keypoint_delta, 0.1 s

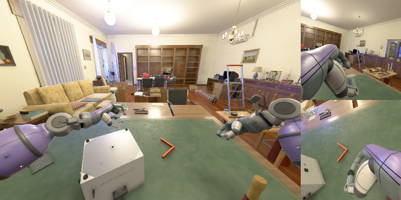R 295 293 358, -80 59 -15, 20 49 85, 4, tips 17 32 106, 18 59 107, 7 43 69, -10 41 61. L -115 229 406, 84 52 15, -18 53 -83, 15, tips 17 -26 106, 17 -68 108, 6 -44 74, -10 -40 66. Base. Head 1 19. Camera 598, 0 32 95, 100 0 0

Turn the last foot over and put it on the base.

R470495507487480507485478498t500500500i500499499m500500500r500500500 L503505507511485490512478496i500501500m500500500r500500500 B500500500
